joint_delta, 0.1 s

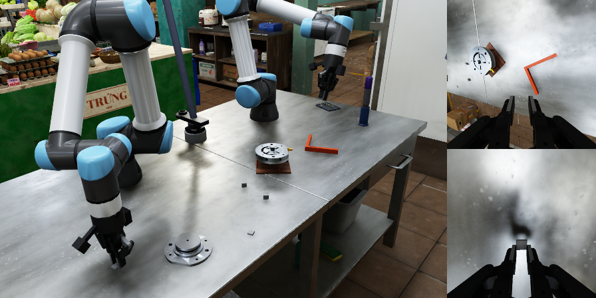R joints -47 15 123 137 90 -147, 478 -673 44, -1 1 -100, -99 -17 0, 16. L joints -14 -12 119 102 69 -15, 469 292 233, 0 -37 -93, 0 93 -37, 23. Camera 1184 -959 673, -65 62 -43, 70 71 -4

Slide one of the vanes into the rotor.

R526463512460488605484 L542523490518452541495
